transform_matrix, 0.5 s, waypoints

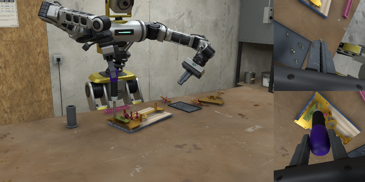R 502 -243 219, 9 18 -98, -94 34 -2, 34. L 438 154 128, -10 -71 -69, -82 -34 46, 2. Base. Camera 1568 -702 450, -85 46 -25, 47 88 -1
right matrix: -0.330 -0.940 0.086 0.502 -0.923 0.341 0.177 -0.243 -0.196 -0.020 -0.980 0.219; gripper: 0.034
left matrix: 0.563 -0.821 -0.098 0.438 -0.615 -0.337 -0.713 0.154 0.552 0.461 -0.694 0.128; gripper: 0.002
base: 0.000 0.000 0.000

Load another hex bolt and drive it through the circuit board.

right matrix: -0.331 -0.940 0.083 0.503 -0.919 0.341 0.196 -0.243 -0.213 -0.011 -0.977 0.217; gripper: 0.024
left matrix: 0.856 -0.515 -0.049 0.457 -0.485 -0.767 -0.420 0.166 0.179 0.384 -0.906 0.089; gripper: 0.004
